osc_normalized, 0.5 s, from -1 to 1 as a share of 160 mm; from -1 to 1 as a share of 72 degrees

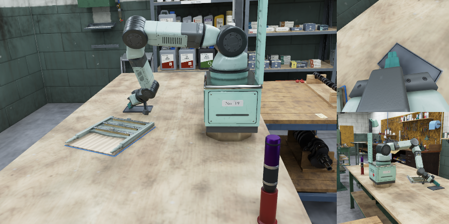R 496 -294 786, 62 -55 -56, -66 -75 0, 0. Camera 81 1213 1284, 13 -93 -33, -99 -12 -5

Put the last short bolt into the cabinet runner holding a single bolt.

[0.010, -0.010, -0.014, 0.000, 0.000, 0.000, 0.90]
